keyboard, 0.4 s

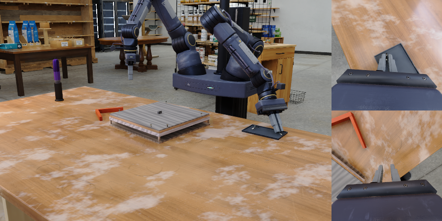R -179 284 1622, -2 100 -2, -18 2 98, 21. L 436 412 1182, 19 79 -58, -95 0 -31, 6. Base. Camera 431, 0 27 96, 100 0 0

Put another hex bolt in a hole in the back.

L> a3 r11 w2 x6
